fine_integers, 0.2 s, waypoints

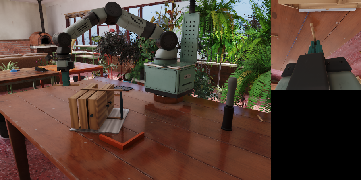R 566 -263 929, 0 0 -100, 70 71 0, 6. Camera 1039 683 1165, -70 -66 -27, -68 73 -1
56626,-26341,92919,11951,29026,-45,650

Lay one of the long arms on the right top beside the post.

57959,-21295,94722,9797,29863,-32,16
